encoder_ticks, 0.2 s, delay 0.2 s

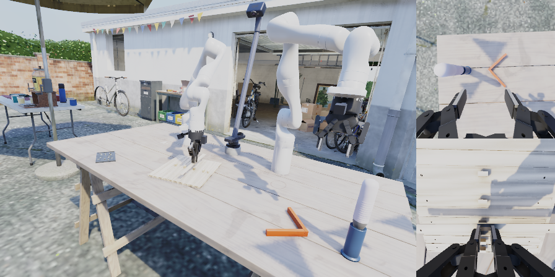R joints 69 41 35 103 -31 46 -91, 379 3 72, 1 0 -100, -95 -30 -1, 17. L joints 9 26 74 98 -43 71 -103, 451 589 285, 30 -1 -95, -4 -100 0, 67. Camera 1170 656 466, -78 -57 -27, -60 80 6
2834,2516,2447,3218,1692,2572,1016,17,2153,2342,2885,3168,1557,2851,875,67

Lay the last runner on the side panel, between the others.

2851,2537,2447,3170,1687,2601,974,0,2023,2399,2872,3069,1492,2903,842,72
